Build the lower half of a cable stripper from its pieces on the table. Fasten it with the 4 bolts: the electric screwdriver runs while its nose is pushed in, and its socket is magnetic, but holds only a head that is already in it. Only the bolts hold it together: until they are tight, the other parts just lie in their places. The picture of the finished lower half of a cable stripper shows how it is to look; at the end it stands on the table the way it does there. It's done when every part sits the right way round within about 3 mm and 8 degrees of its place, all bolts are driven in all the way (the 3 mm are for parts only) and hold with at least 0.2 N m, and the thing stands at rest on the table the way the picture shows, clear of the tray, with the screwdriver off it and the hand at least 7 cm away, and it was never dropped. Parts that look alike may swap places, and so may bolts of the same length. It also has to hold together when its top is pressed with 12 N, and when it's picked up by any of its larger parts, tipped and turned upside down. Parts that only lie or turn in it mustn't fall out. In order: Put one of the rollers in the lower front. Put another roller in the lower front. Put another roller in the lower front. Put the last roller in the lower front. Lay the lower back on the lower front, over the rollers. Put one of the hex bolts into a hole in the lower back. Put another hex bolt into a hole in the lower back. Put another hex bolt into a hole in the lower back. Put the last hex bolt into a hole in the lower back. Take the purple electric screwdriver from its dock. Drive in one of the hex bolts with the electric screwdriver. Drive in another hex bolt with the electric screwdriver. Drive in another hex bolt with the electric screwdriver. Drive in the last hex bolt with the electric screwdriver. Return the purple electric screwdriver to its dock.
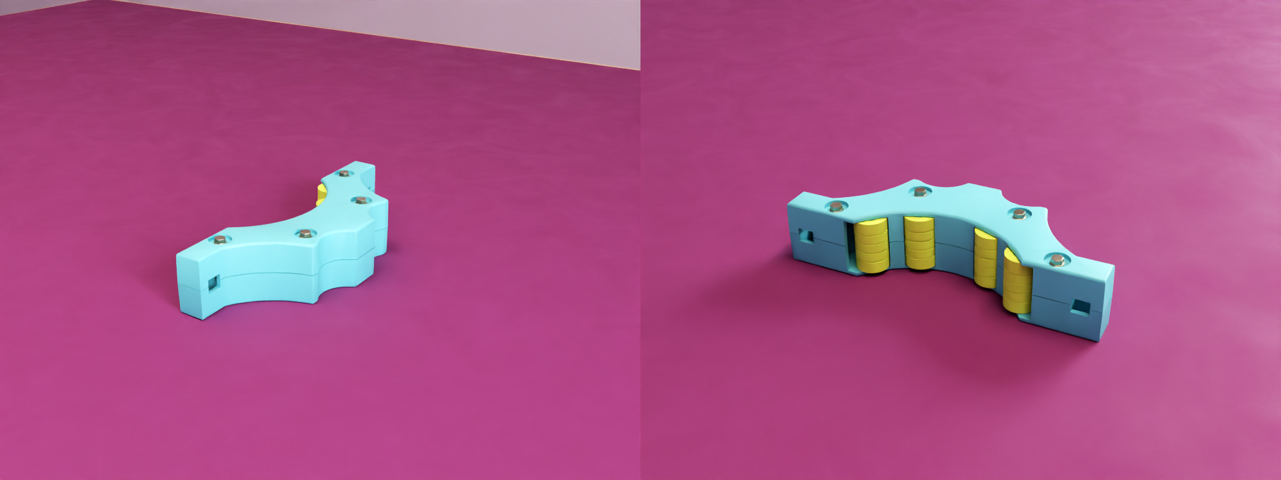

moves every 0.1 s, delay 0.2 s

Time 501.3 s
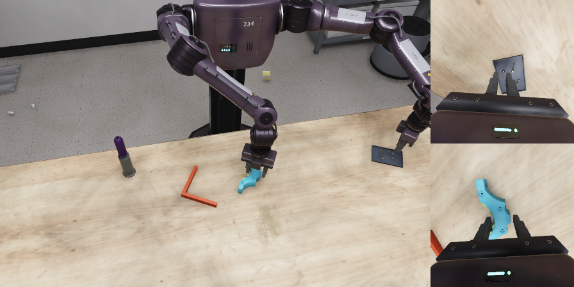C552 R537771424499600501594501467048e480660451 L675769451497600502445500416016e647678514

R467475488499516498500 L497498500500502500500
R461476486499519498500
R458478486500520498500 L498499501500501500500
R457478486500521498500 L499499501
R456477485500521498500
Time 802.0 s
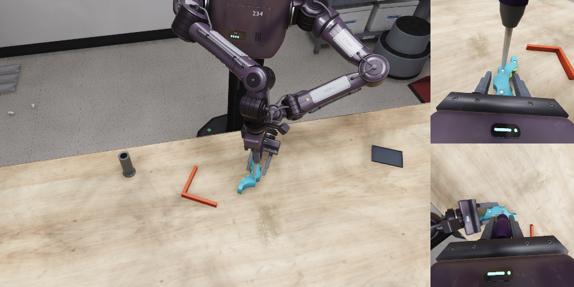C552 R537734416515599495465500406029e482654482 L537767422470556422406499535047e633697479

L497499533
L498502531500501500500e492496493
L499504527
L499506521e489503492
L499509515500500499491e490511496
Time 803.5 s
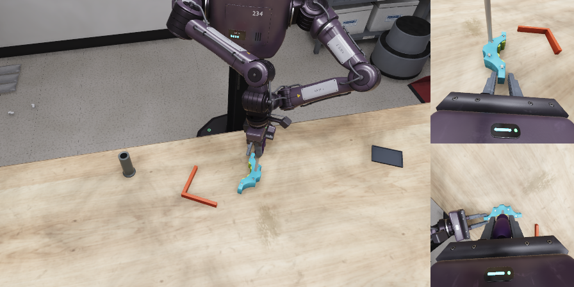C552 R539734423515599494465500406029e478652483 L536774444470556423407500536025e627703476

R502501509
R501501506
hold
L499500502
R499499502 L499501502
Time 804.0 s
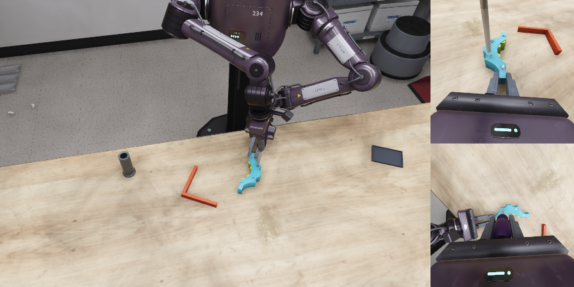C552 R541735429516599494465501406029e474652483 L536773443470556423407499536015e628703477

L500502502501500499500
L500504503503500499500
L500506503504500499500
L501507503504500498500
L501508504
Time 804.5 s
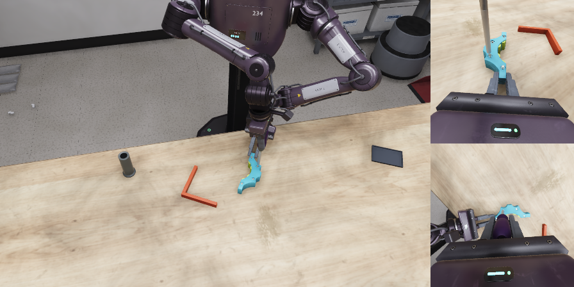C552 R541735430516599494465500406029e474652483 L536773443471557423406499535015e628703477

hold
hold
hold
hold
hold
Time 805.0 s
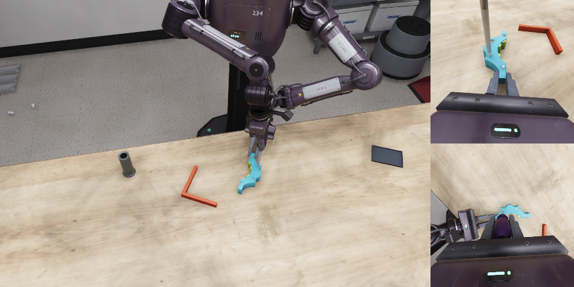C552 R541735430516599494465501406029e474653483 L536773443471558424406499535015e629703478

hold
hold
hold
hold
hold
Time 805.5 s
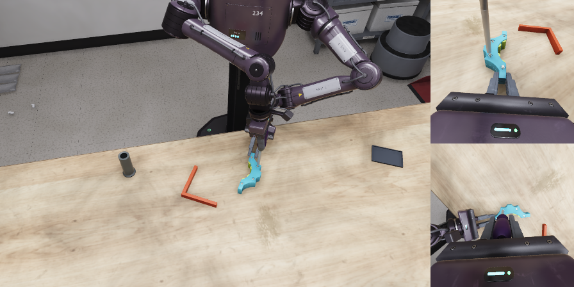C552 R541735430516599494465501406029e474653483 L536773443471558424406499535015e629703478

hold
hold
hold
hold
hold
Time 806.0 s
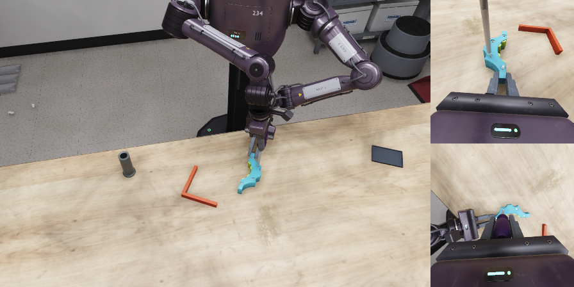C552 R541735430516599494465500406029e474653483 L536773443471558424406499535015e630703478

hold
hold
hold
hold
hold
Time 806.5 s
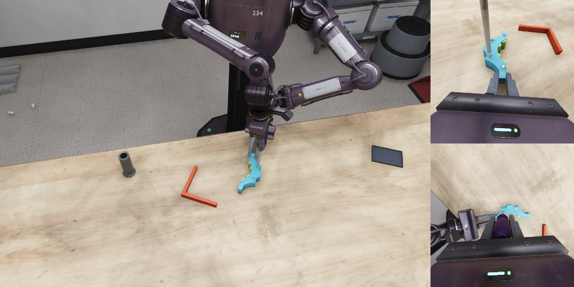C552 R541735430516599494465500406029e474653483 L536773443471558424406499535015e630703478

hold
hold
hold
hold
hold
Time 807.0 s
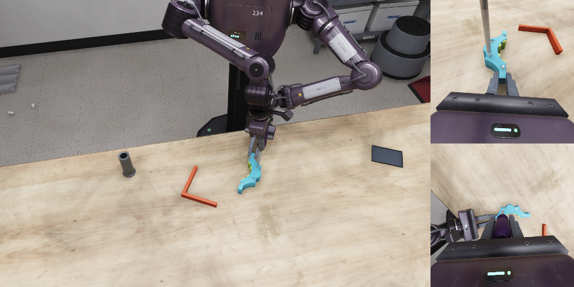C552 R541735430516599494465500406029e474653483 L536773443471558424406499535015e630703478

hold
hold
hold
hold
hold
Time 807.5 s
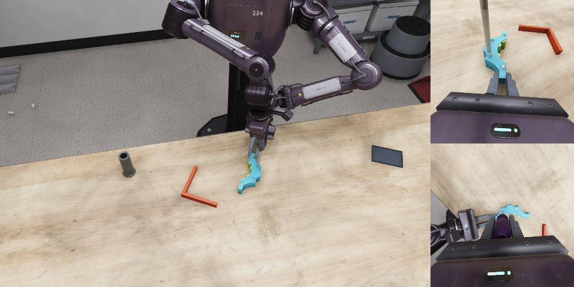C552 R541735430516599494465501406029e474653483 L536773443471558424406499535015e630703478

hold
hold
hold
hold
hold
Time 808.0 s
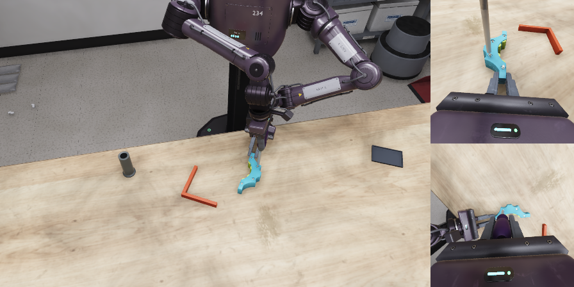C552 R541735430516599494465501406029e474653483 L536773443471558424406499535015e630703478

hold
R499501501
R498503501499500500500
R498503501
R498502501
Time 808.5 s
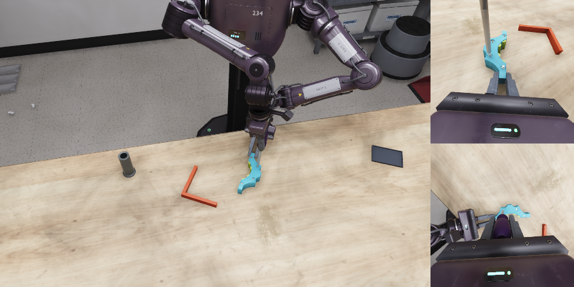C552 R541735430516599494465500406029e474653482 L536773443471558424406499535015e630703478

R498502501
R499502501
R499502501
R499503501
R499504501
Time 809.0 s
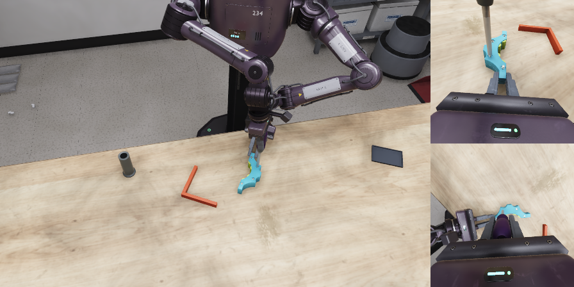C552 R541737430516598494465500406029e473654482 L536773443471558424406499535015e630703478

R499505500
R499506500
R498506500
hold
R498504500
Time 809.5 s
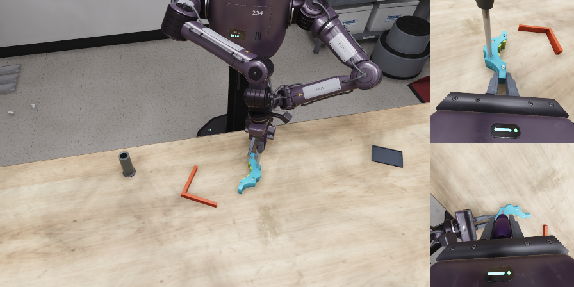C552 R541738430516598493465499406029e474654482 L536773443471558424406499535015e630703478

hold
hold
hold
hold
hold
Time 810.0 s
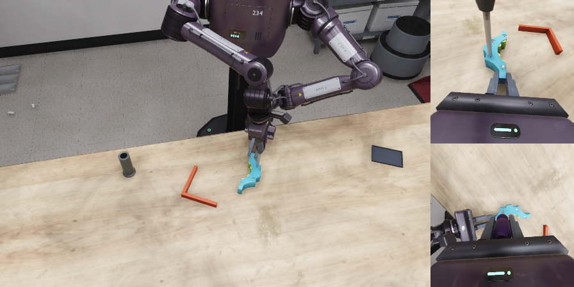C552 R541739430516598494465500406029e474655482 L536773443471558424406499535015e630703478

hold
hold
hold
hold
R499504501
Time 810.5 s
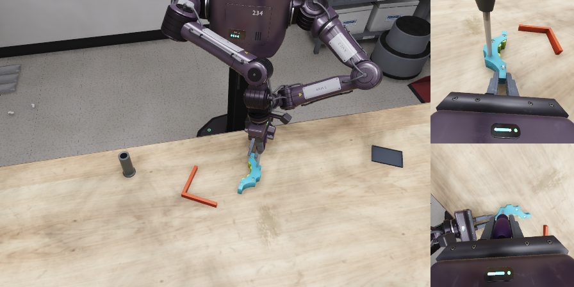C552 R541739430516598494465500406029e474655482 L536773443471558424406499535015e630703478

hold
hold
hold
R499504501
hold
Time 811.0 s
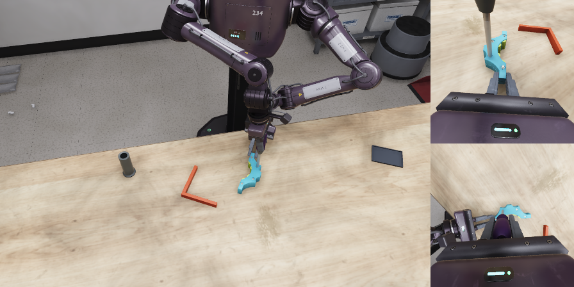C552 R541739430516598494465500406029e474655482 L536773443471558424406499535015e630703478

hold
hold
hold
hold
hold
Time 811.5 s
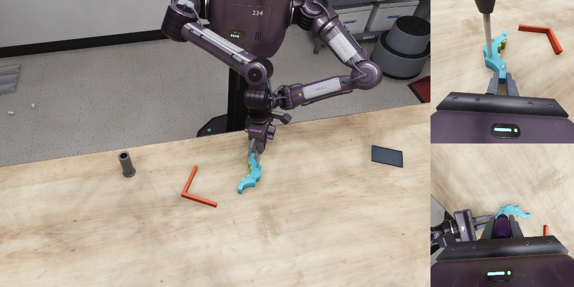C552 R541739430516598494465500406029e474655482 L536773443471558424406499535015e630703478

hold
R498503501
hold
hold
R499504501
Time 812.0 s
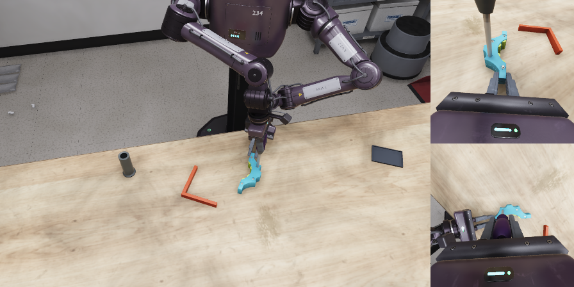C552 R541739430516598494465500406029e473655482 L536773443471558424406499535015e630703478

hold
R500504501
hold
hold
hold
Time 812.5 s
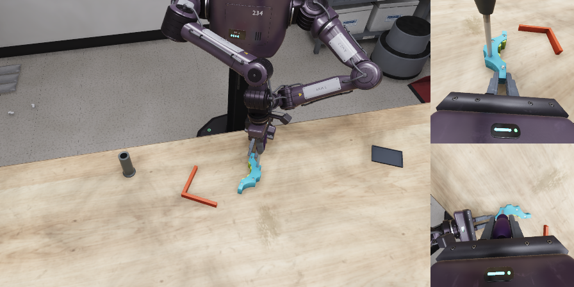C552 R541739430516598494465500406029e474655482 L536773443471558424406499535015e630703478

R499504501
hold
hold
R499504500
hold
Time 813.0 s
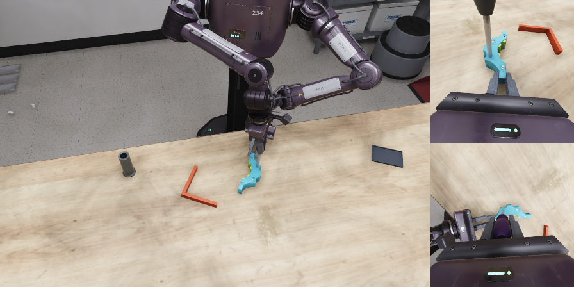C552 R541740430516599494465500406029e474655482 L536773443471558424406499535015e630703478

R499504500
hold
R499504500
hold
hold
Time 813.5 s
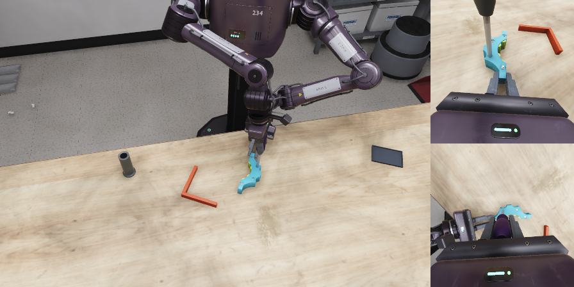C552 R541740430516599494465500406029e474655482 L536773443471558424406499535015e630703478

hold
R499504501
hold
hold
hold
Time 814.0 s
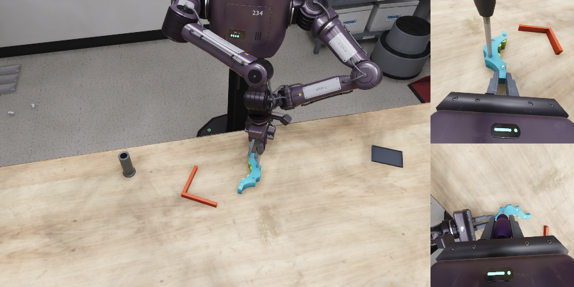C552 R541740430516599494466500406029e474655482 L536773443471558424406499535015e630703478

hold
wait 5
R499503500
R499502500
R499501500
R499499501
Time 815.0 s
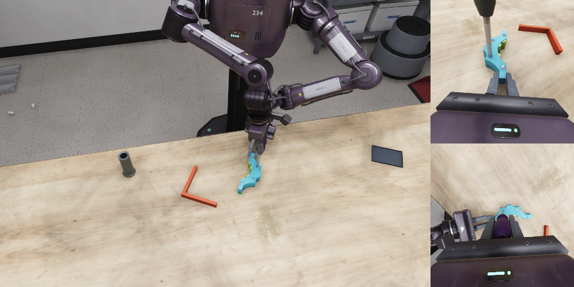C552 R541740430516599494465500406029e474655482 L536773443471558424406499535015e630703478

R499497501e501496501
R499496501
R499493502
R498489504
R496488509
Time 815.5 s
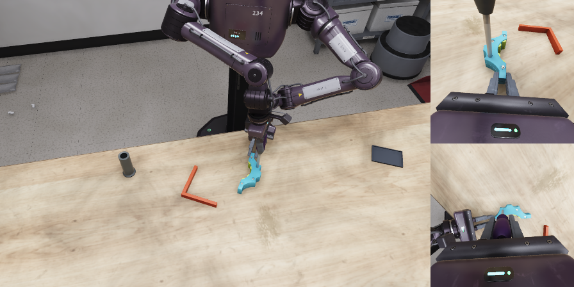C552 R541739430516598494465500406029e474654482 L536773443471558424406499535015e629703478

R493491514
R492494518
R490497519
R491499516
R494500511
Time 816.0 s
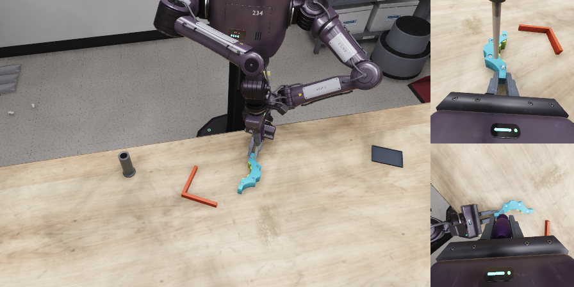C552 R538735436516598493465499406029e468651483 L536773443471558424406499535015e630703478

R497500506
hold
hold
hold
hold
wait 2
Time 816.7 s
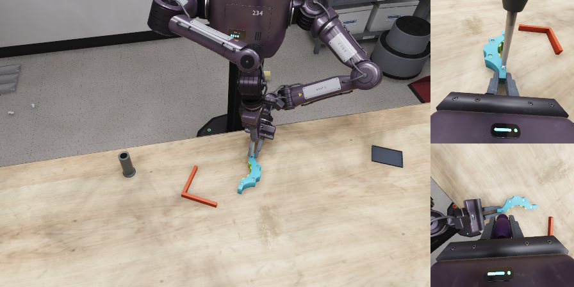C552 R536735440516598494465500406029e463651484 L536773443471558424406499535015e630703478

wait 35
R499499501
hold
hold
hold
hold
hold
hold
hold
hold
hold
hold
hold
hold
hold
hold
hold
hold
hold
hold
hold
hold
hold
hold
hold
hold
hold
hold
hold
hold
hold
hold
hold
hold
hold
R499500501
R498501501
R498503501
R499503501
R499503501
R499503500
R499502500
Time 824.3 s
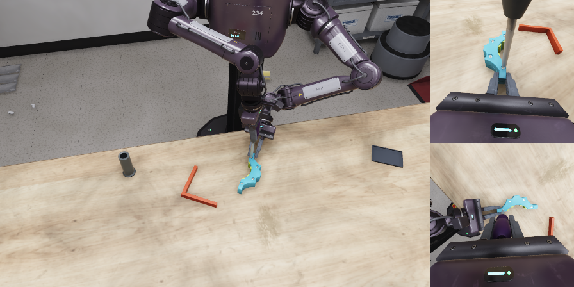C552 R536736440516598494465500406029e463652484 L536773443471558424406499535015e630703478

R499502501
R499503501
R499505501
R499506501
R499506501
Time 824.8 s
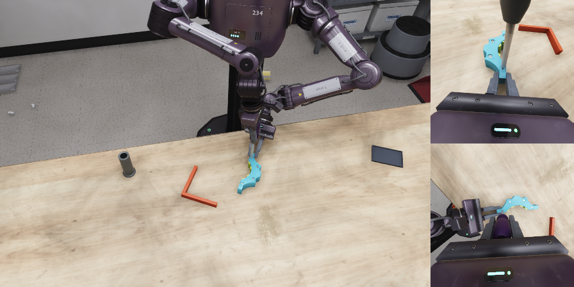C552 R536737440516598493465500406029e463652484 L536773443471558424406499535015e630703478

R499505500
R499505500
R498506501
R500506502500500499500
hold
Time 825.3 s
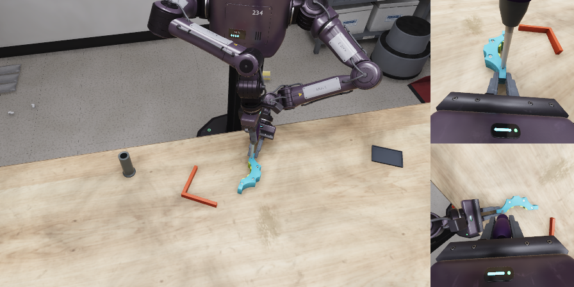C552 R536738440516599493464499407029e463653483 L536773443471558424406499535015e630703478

hold
hold
hold
hold
hold
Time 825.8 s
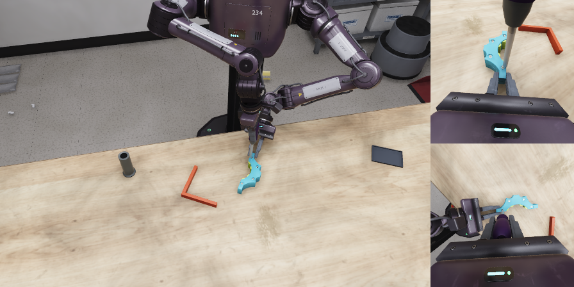C552 R535738440515599494464499407029e463653484 L536773443471558424406499535015e630703478

hold
R501504502
R501500499
R499497499e501496501
R499496502
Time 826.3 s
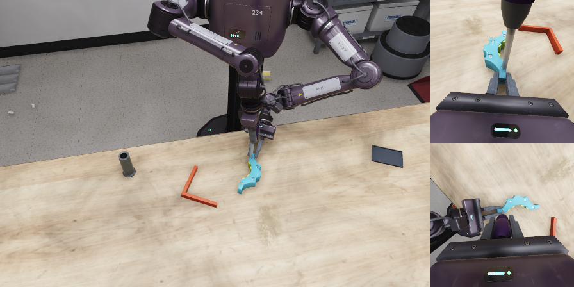C552 R536738440517598494465501406029e463653483 L536773443471558424406499535015e630703478

R501496502
R500495501
R499495500
hold
hold
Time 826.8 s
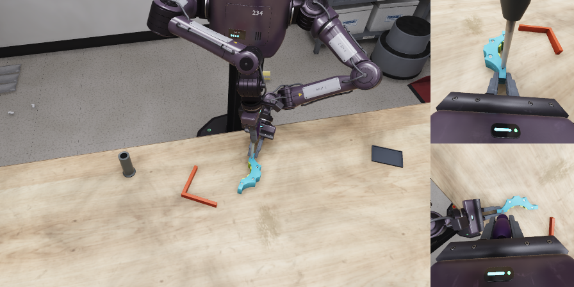C552 R536736440517598493464500407029e463652484 L536773443471558424406499535015e630703478

R499498501
hold
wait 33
R499500501
R500501501
R500502500
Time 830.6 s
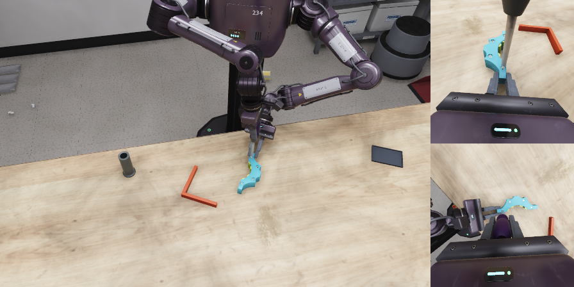C552 R536736440517598493464500407029e463651484 L536773443471558424406499535015e630703478

hold
R500501500
R500501501
R499502501
R499502501
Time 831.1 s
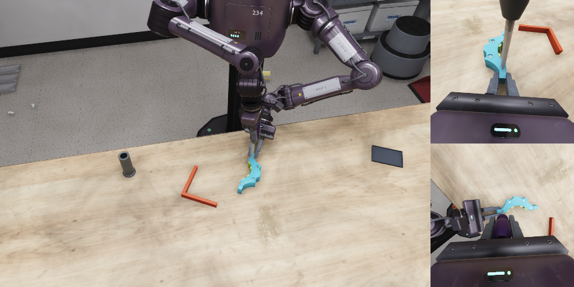C552 R536737440517598493464500407029e463652484 L536773443471558424406499535015e630703478

R499503501
R498504501
R498506501
R497506501
R498506502
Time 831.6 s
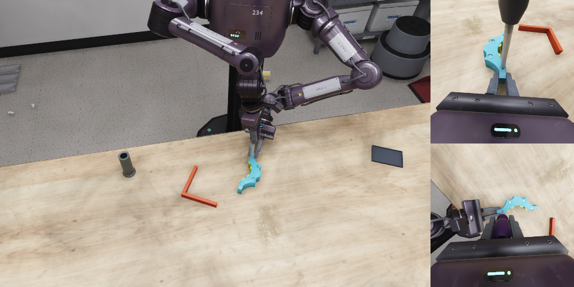C552 R536738440517598493464500407029e463652484 L536773443471558424406499535015e630703478

R500506502
hold
hold
hold
hold
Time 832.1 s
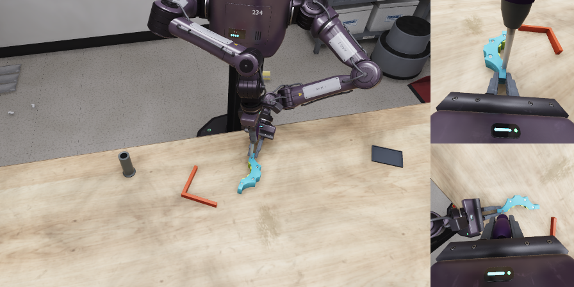C552 R536738440517598494465500406029e463653483 L536773443471558424406499535015e630703478

hold
hold
hold
hold
hold
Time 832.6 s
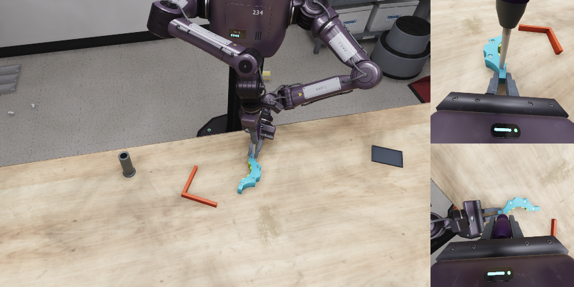C552 R536738439518598493464500407029e462653484 L536773443471558424406499535015e630703478

R502503501
R501500499
R499497498
R499495502
R500496502
